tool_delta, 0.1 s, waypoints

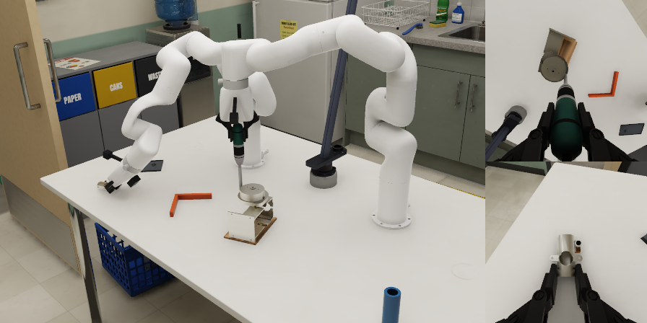R -518 924 1828, -62 70 35, 50 1 87, 26. L -44 644 1596, -1 100 -1, -100 -1 8, 33. Camera 953, -2 42 91, 100 5 0

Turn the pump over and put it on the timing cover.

R500500499499500500474 L500500504500500500467
